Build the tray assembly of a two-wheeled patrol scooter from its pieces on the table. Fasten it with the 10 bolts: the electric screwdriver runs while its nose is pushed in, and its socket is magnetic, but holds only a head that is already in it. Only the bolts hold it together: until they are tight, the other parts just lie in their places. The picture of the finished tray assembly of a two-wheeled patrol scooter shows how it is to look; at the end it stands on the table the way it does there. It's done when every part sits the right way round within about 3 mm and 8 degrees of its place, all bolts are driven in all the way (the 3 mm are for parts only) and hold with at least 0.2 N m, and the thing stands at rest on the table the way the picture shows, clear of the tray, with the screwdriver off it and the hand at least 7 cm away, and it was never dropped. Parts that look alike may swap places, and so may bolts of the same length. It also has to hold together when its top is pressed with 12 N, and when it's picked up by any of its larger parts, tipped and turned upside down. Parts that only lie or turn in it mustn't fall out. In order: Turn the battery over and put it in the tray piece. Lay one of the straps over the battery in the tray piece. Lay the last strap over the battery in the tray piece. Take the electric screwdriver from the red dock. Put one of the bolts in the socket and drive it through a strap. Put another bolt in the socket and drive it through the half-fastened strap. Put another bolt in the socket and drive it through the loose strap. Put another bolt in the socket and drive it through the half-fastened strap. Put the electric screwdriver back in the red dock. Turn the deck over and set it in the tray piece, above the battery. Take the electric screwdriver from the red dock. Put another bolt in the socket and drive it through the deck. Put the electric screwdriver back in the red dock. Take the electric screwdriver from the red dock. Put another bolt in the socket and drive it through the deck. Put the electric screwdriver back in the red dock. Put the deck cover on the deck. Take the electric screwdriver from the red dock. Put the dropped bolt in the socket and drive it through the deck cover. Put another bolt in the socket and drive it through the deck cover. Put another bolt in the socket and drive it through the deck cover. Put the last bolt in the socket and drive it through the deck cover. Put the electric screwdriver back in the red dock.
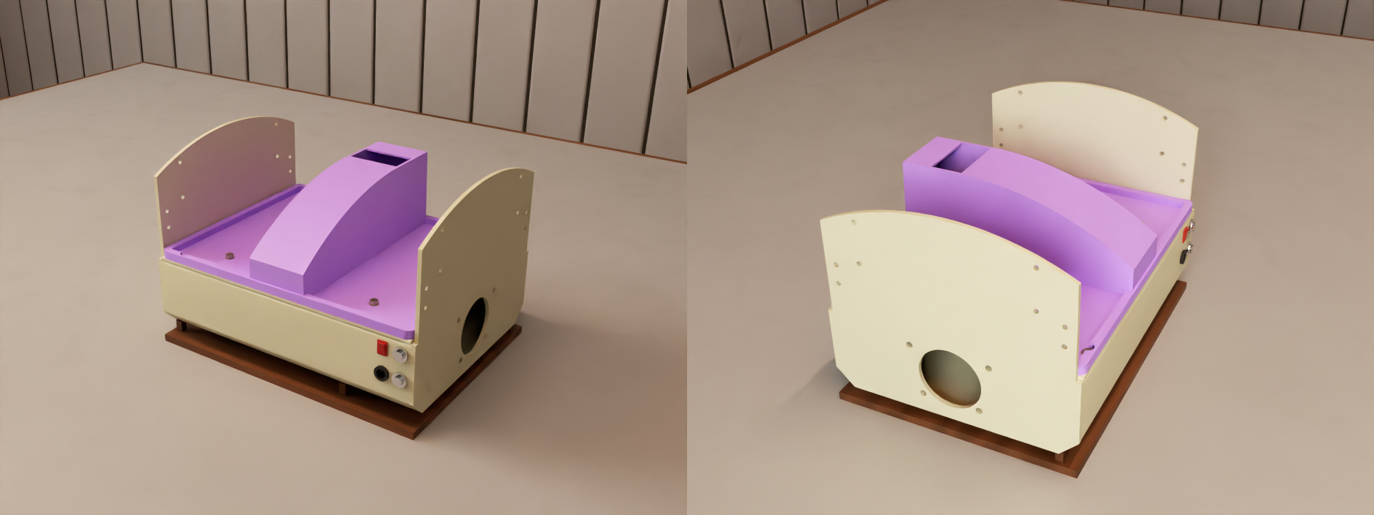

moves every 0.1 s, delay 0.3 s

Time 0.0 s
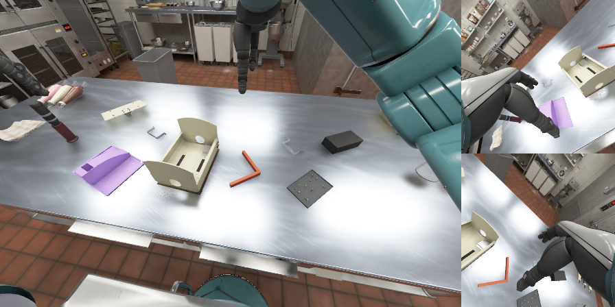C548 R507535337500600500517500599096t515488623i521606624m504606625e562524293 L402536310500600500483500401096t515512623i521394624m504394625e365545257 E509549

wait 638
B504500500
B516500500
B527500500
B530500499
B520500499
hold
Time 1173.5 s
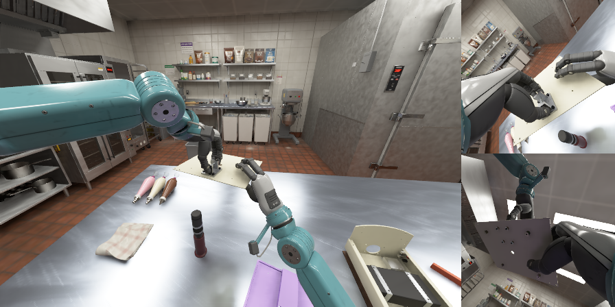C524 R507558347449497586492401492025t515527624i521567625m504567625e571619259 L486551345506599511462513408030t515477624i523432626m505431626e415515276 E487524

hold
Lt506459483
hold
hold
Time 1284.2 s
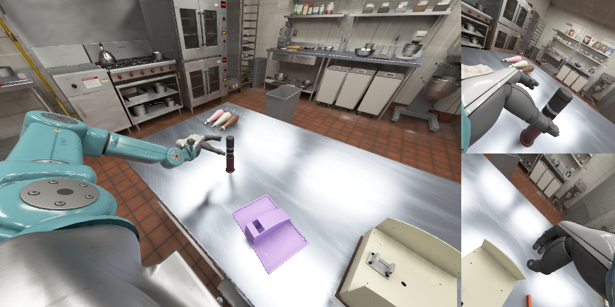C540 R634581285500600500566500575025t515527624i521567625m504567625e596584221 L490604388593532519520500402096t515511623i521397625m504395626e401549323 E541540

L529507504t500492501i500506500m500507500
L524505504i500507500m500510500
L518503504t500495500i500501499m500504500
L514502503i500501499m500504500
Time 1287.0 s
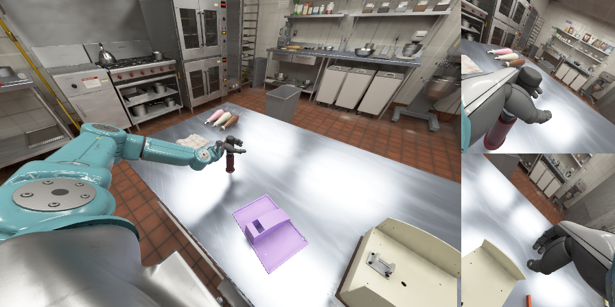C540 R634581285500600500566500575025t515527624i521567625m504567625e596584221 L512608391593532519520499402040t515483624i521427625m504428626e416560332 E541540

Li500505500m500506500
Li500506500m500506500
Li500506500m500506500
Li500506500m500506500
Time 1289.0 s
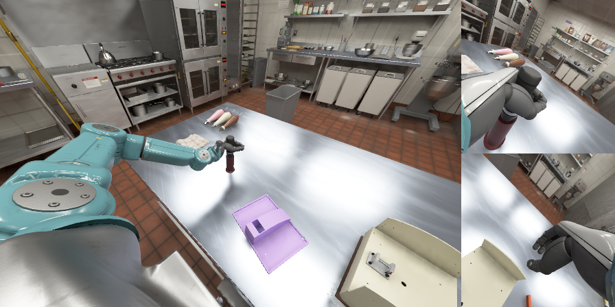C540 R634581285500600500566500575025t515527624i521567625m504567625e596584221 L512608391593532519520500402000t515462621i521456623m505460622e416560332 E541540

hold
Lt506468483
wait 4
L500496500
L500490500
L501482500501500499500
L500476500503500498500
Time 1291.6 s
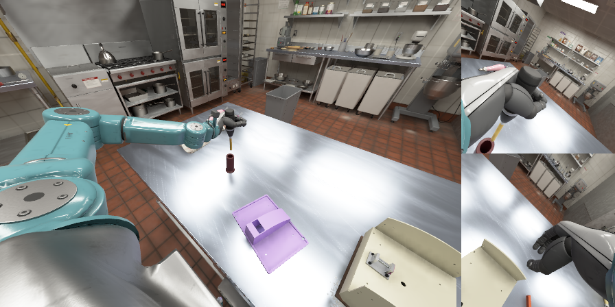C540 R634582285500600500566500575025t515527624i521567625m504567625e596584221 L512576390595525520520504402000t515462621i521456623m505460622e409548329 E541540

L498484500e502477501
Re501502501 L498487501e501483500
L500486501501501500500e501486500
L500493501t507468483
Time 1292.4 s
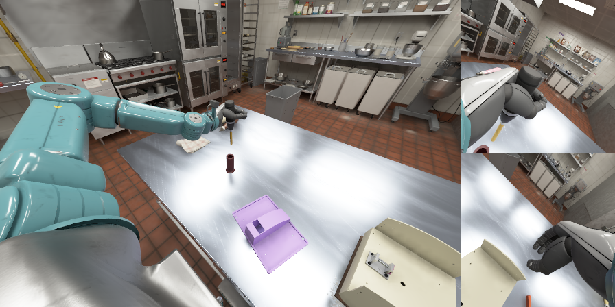C540 R634582285500600500566500575025t515527624i521567625m504567625e596584221 L512568390595525520519504402000t515461621i521456624m505460622e410536330 E541540

Li496526483
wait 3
L500500500500499500500t506472487i496522487m501507496
Lt502488496i498510495m500503498
Lt500501500i499500500m500499500
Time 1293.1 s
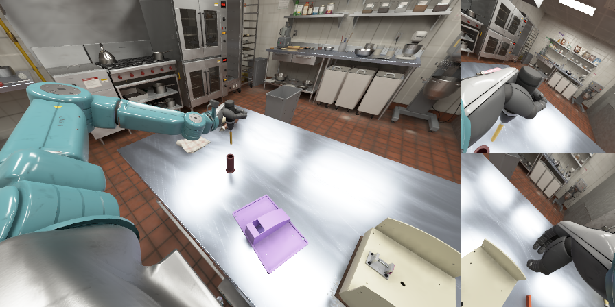C540 R634582285500600500566500575025t515527624i521567625m504567625e596584221 L512568390595525520519504402000t515461621i521456623m505460622e410536330 E541540

Li499500500
Lt499501499i499499500m500498499
Lt499501500i500499500m500498500
Lt499503500i500497500m500494501
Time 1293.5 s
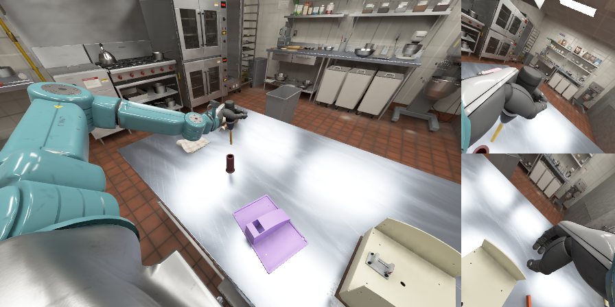C540 R634582285500600500566500575025t515527624i521567625m504567625e596584221 L512568390595524521520504402000t515464622i522454624m505459622e410536330 E541540

Lt499511502i500482499m500481503
Lt500519502i500473498m500478503
Lt501526501i500467495m499477502
Lt501515501i500482500m499482501
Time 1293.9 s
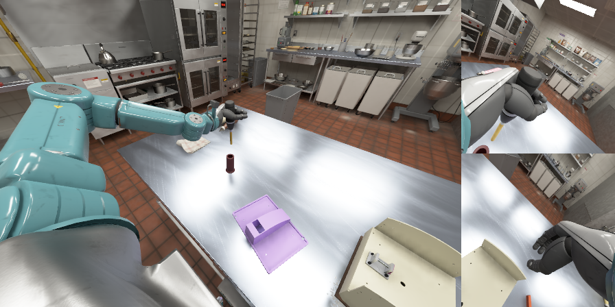C540 R634582285500600500566500575025t515527624i521567625m504567625e596584221 L512568390595524521520504402000t515468622i521451625m505454622e410536330 E541540

Lt500503500i500495502
Lt500495500
Lt500494500i500503501
Lt500495500
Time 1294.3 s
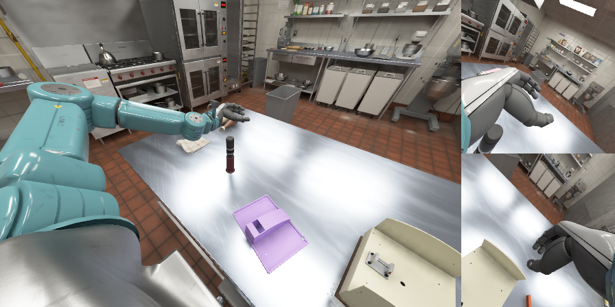C540 R634582285500600500566500575025t515527624i521567625m504567625e596584221 L512568390595525521520505402052t515491624i521420623m504426625e410536330 E541540

hold
hold
hold
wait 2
L500503500
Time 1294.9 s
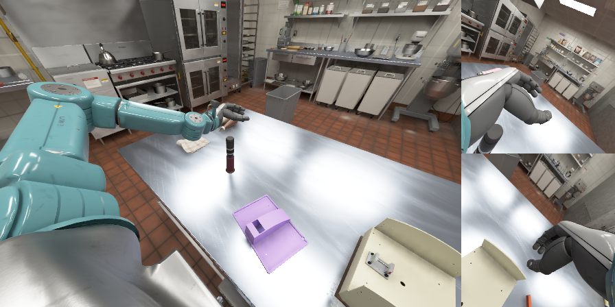C540 R634582285500600500566500575025t515527624i521567625m504567625e596584221 L512568390595525521520504402045t515483624i521423625m504423625e410536331 E541540

L499508500
L499511500
L499510501499501501500
L500510501
L499511501e501506501
L499512500
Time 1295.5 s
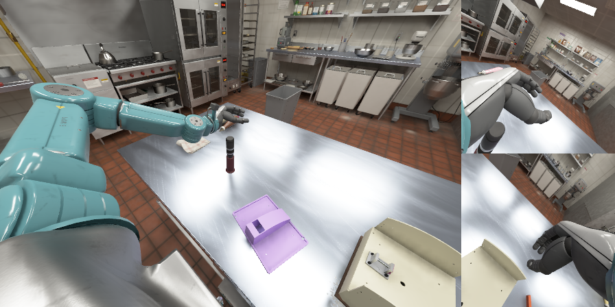C540 R634582285500600500566500575025t515527624i521567625m504567625e596584221 L512571390595525521520504402045t515483624i521423625m504423625e411536331 E541540

L500511501
L500510500499500501500e502504502
L500512499
L499512500
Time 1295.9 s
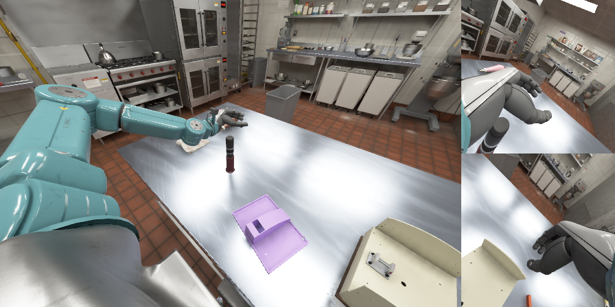C540 R634582285500600500566500575025t515527624i521567625m504567625e596584221 L512575390595526519519504402045t515483624i521423625m504423625e411537331 E541540

L499510501e502505501
L499511501
L500511501499499501500
L501511500e502505501
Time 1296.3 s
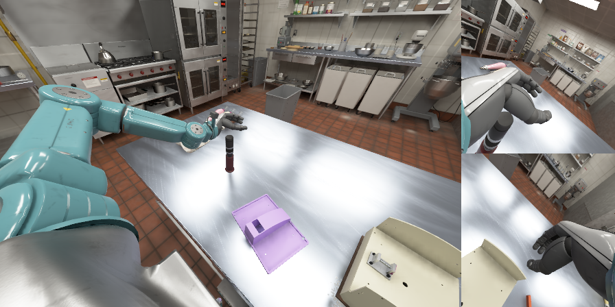C540 R633580285500600500566500575025t515527624i521567625m504567625e596583221 L511578390594527519519503402045t515483624i521423625m504423625e411538331 E541540

L500511499499500501500
L498512500
L500511500
L501511500e502506501
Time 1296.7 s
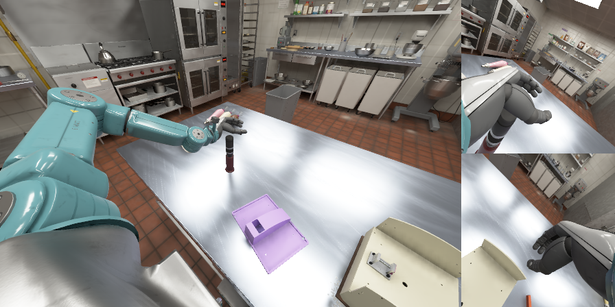C540 R634581285500600500566500575025t515527624i521567625m504567625e596584221 L511583390594528520520502402045t515483624i521423625m504423625e413540333 E541540

L501510499500500501500
L499511500499500501500
L499511501
L500512501
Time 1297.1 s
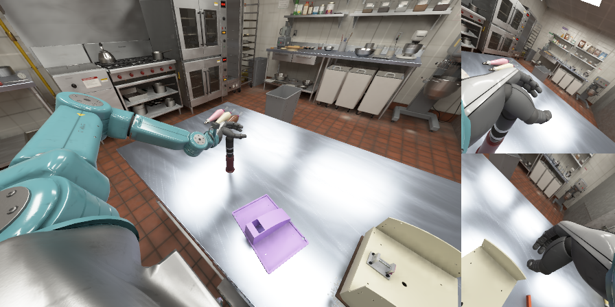C540 R634581285500600500566500575025t515527624i521567625m504567625e596584221 L511589390594528519519502402045t515483624i521423625m504423625e414543333 E541540

L500511501499500501500
L500511501
L500511500
L500511500e503507501
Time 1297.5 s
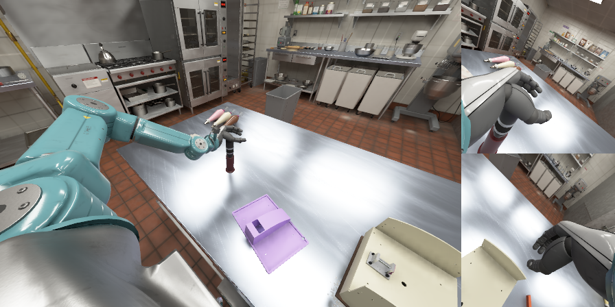C540 R634581285500600500566500575025t515527624i521567625m504567625e596584221 L511594391594529519519501402045t515483624i521423625m504423625e416544334 E541540

L500511501500500501500
L499512500
L499512500499500501500
L499512500
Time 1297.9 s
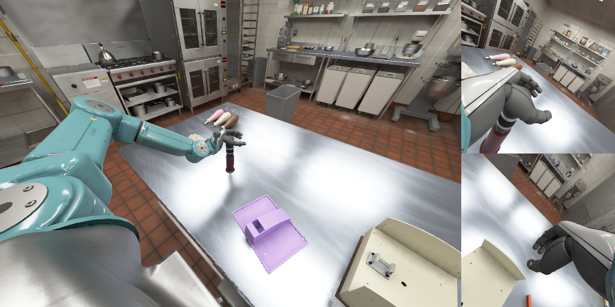C540 R634581285500600500566500575025t515527624i521567625m504567625e596584221 L511599391594530519519501402045t515483624i521423625m504423625e417546335 E541540

L500511499
L500510499
L500509500
L502507500499500501500
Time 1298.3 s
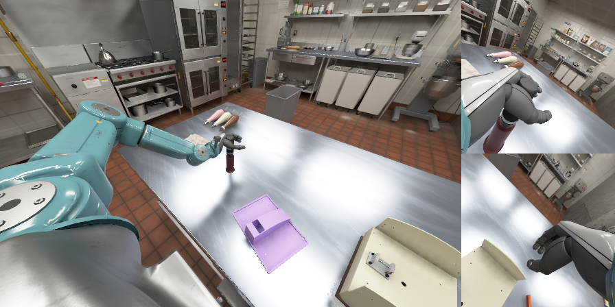C540 R634581285500600500566500575025t515527624i521567625m504567625e596584221 L511604391593532518519500402045t515483624i521423625m504423625e419548336 E541540

L505504500
L504502501
L502501501
hold
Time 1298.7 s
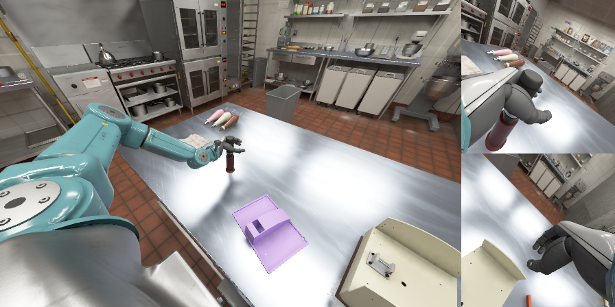C540 R634581285500600500566500575025t515527624i521567625m504567625e596584221 L511608391593532518519499402045t515483624i521423625m504423625e421550336 E541540

hold
hold
hold
hold
Lt500496500i500504500m500504500
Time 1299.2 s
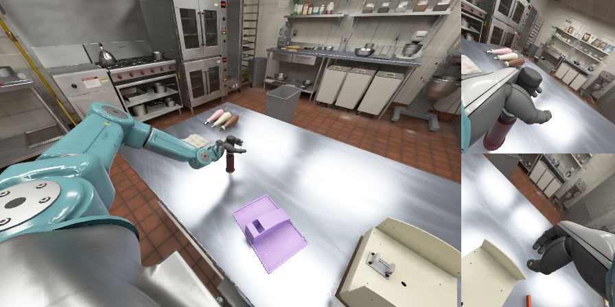C540 R634581285500600500566500575025t515527624i521567625m504567625e596584221 L512608391593533518519499402045t515483624i521423625m504423625e422550337 E541540

Lm500505500
Lt500496500i500504500m500505500
Lt500502500i500504500m500505500
Li500504500m500505500
Li500504500m500505500
Li500504500m500505500
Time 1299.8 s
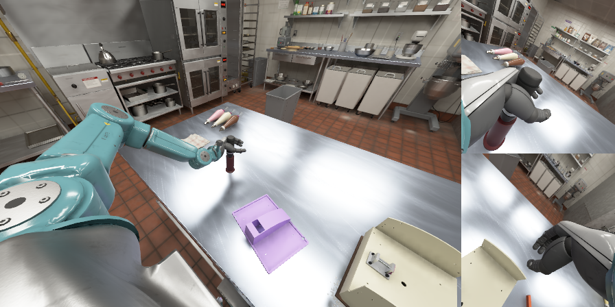C540 R634581285500600500566500575025t515527624i521567625m504567625e596584221 L512608391593533518519499402036t515480624i521428625m504429625e422550337 E541540

Li500504500m500505500
Li500504500m500505500
Li500504500m500505500
Li500504500m500505500
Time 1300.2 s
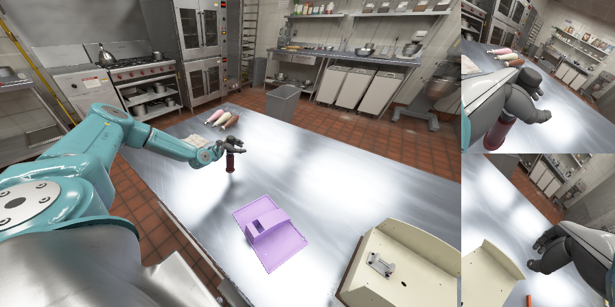C540 R634581285500600500566500575025t515527624i521567625m504567625e596584221 L512608391593533518519499402033t515483624i521433625m504435625e422550337 E541540

Li500504500m500505500
Li500504500m500505500
Li500504500m500505500
Li500504500m500505500
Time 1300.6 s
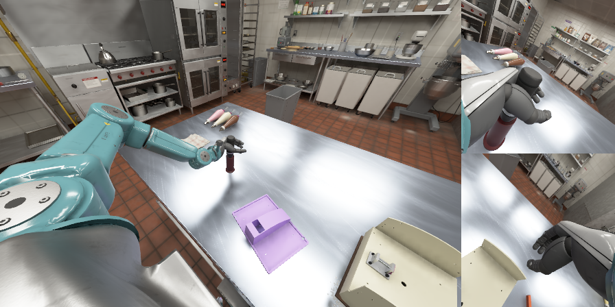C540 R634581285500600500566500575025t515527624i521567625m504567625e596584221 L512608391593533518519499402028t515483624i521438625m504441625e422550337 E541540

Li500504500m500504500
Li500504500m500503500
Li500505500
Li500505500
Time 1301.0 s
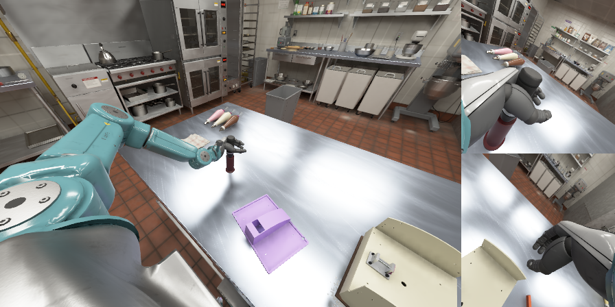C540 R634581285500600500566500575025t515527624i521567625m504567625e596584221 L512608391593533518519499402022t515483624i521443625m504447626e422550337 E541540

Lt500493500i500502499m500501499
Lt501480497i499508496m500505497
Lt503466490i498517491m501511494
Lt505460483i498522487m501514493
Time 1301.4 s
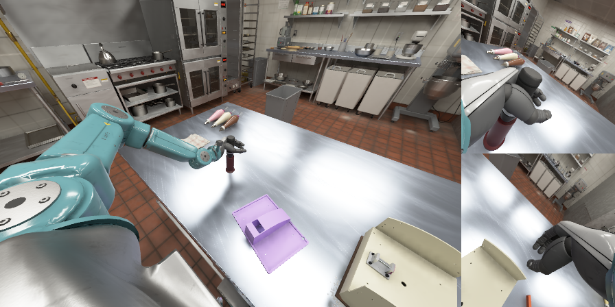C540 R634581285500600500566500575025t515527624i521567625m504567625e596584221 L512608391593533518519499402019t515483624i521447626m504450625e422550337 E541540

Lt504471486
Lt504471486i497520489m501509496
Li497521489
Lt505470485i497523488
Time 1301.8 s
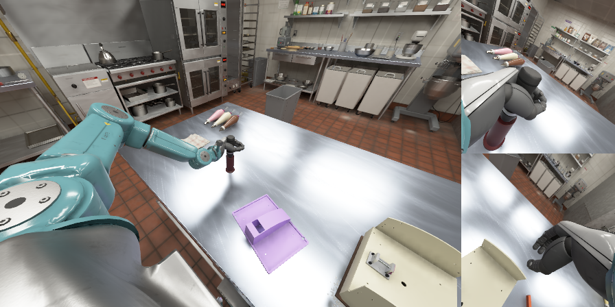C540 R634581285500600500566500575025t515527624i521567625m504567625e596584221 L512608391593533518519499402000t515462621i521455622m505459621e422550337 E541540

Lt505469484i496524486
Lt506468483i496525484
hold
hold
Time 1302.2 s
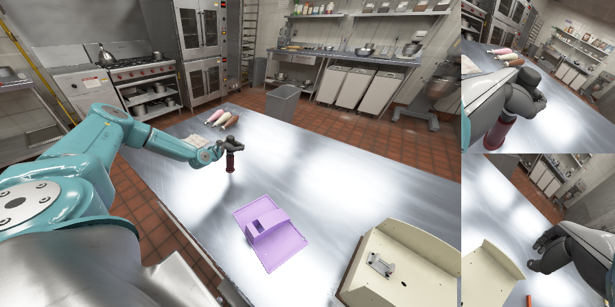C540 R634581285500600500566500575025t515527624i521567625m504567625e596584221 L512608391593532518519499402000t515461621i521455624m505460622e422550337 E541540

Lt506468483
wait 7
L500499500
L499494500
L499487499501500499500
L500480499502500498500i496525484
L500476498503500497500
L500473499504500496500
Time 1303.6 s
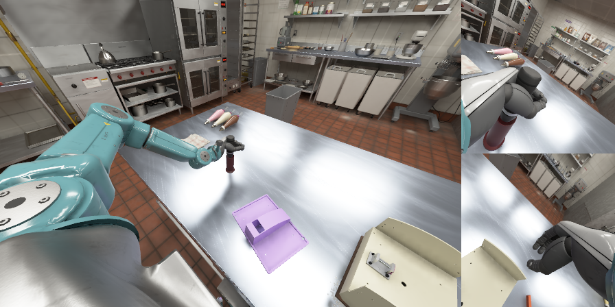C540 R634581285500600500566500575025t515527624i521567625m504567625e596584221 L512608391593533518519499402000t514461621i521456623m504460622e421550336 E541540

L500470500504500496500
L501462500
L500455500
L500451499
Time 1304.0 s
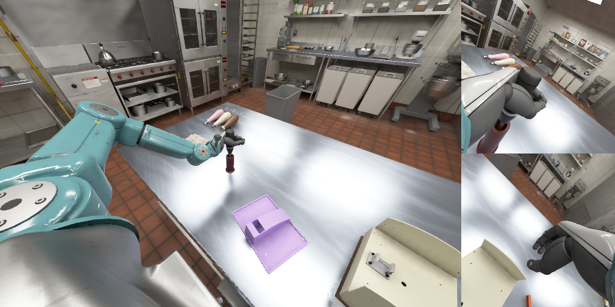C540 R634581285500600500566500575025t515527624i521567625m504567625e596584221 L512598390594527520520503402000t514461621i521456624m504460622e418548335 E541540

L500454499t507469483
L501464499e494484496
Re500500500 L502475499e500478500
L500482500i496526483e503476501
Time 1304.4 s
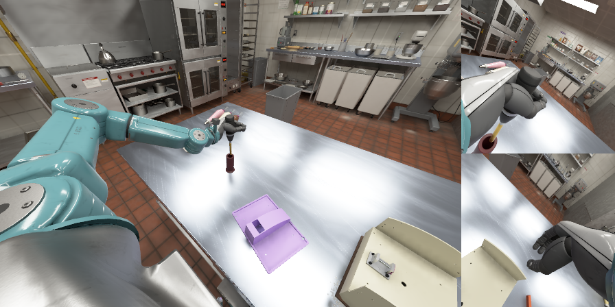C540 R634581285500600500566500575025t515527624i521567625m504567625e596584221 L512580390595525520520504402000t514461621i521456624m504460622e411544332 E541540

Re501502501 L499488501
L499491500501500500500
hold
L501498501
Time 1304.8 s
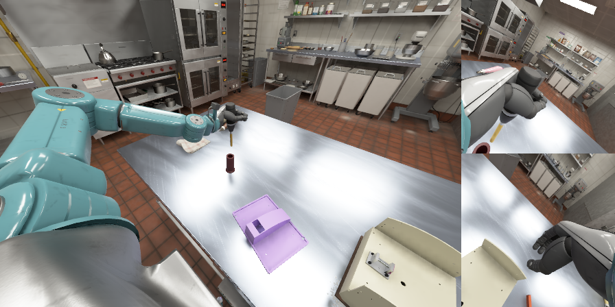C540 R634583285500600500566500575025t515527624i521567625m504567625e596584221 L513570390595525520519504402000t514461621i521456624m505460622e410537331 E541540

hold
hold
hold
hold
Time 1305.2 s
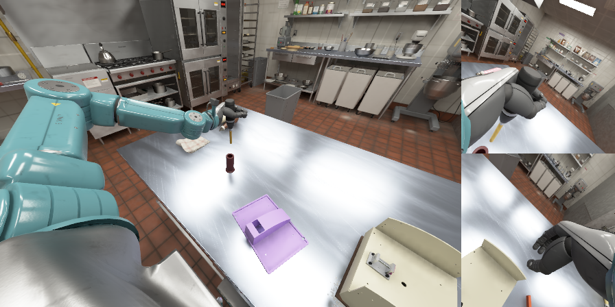C540 R634581285500600500566500575025t515527624i521567625m504567625e596584221 L513567390595524520519504402000t514461621i521456624m505460622e410534330 E541540

L500500500t504480492i497516491m501505497
Lt501496499i500503499m500501500
Lt500501500i500499500m500499500
Li500499500m500498500
Lt499501499i499500499
Lt499501500i500496501m500497500
Lt499507501i500487500m499488501
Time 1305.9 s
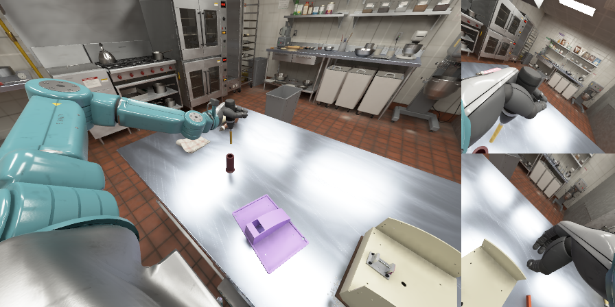C540 R634581285500600500566500575025t515527624i521567625m504567625e596584221 L513567390595524520519504402000t515462622i522453624m504459623e410534330 E541540

Lt500515502i500478500m498475505
Lt501523502i500472497m500475503
Li500479499
Lt500508501i500490501m501488499
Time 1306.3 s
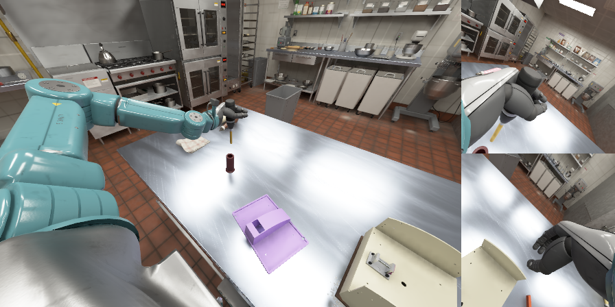C540 R634581285500600500566500575025t515527624i521567625m504567625e596584221 L513567390595524520519505402000t514467622i521449626m504454622e410534330 E541540

Lt500499501
Lt500496500i500501501m500495500
Lt500496500
hold
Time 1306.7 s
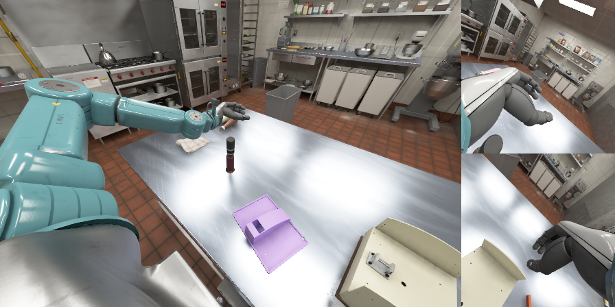C540 R634581285500600500566500575025t515527624i521567625m504567625e596584221 L513567390595525520519505402047t515488624i521422624m504428625e410534330 E541540

hold
hold
hold
hold
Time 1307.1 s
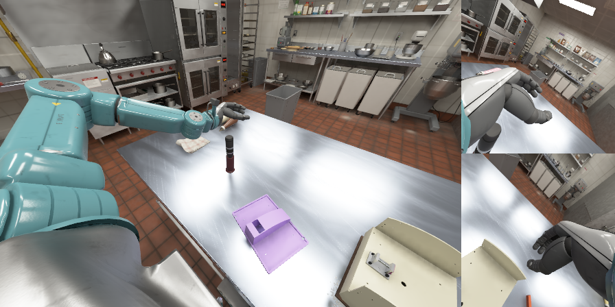C540 R634581285500600500566500575025t515527624i521567625m504567625e596584221 L513567390595525520519505402045t515484624i521423625m504424625e410534331 E541540

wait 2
L500501500
L500505500
L500509501
L499511501e501507501
L499512500499500501500
L499512500
L500510500
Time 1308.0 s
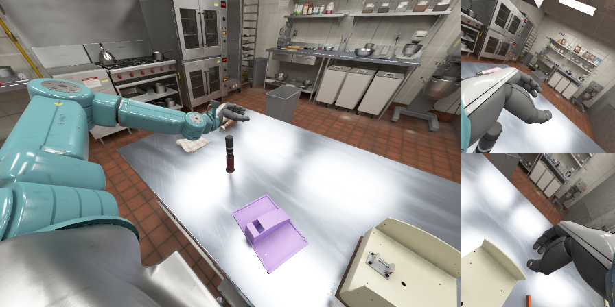C540 R634581285500600500566500575025t515527624i521567625m504567625e596584221 L513569391595525520519505402045t515484624i521423625m504424625e411534331 E541540

L499510500e501506501
Re498498498 L500511500499500500500
L500511501499500501500e501506501
Re499498499 L499510499
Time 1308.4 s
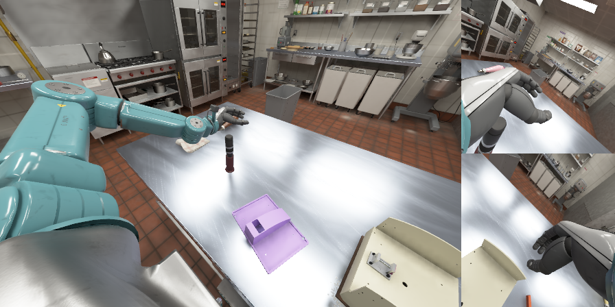C540 R634580285500600500566500575025t515527624i521567625m504567625e597583221 L512573390595526520519504402045t515484624i521423625m504424625e411535331 E541540

L498514499e499510500
Re499497499 L500509500500500500500
L499513500499500501500e501508501
Re499498499 L500509501
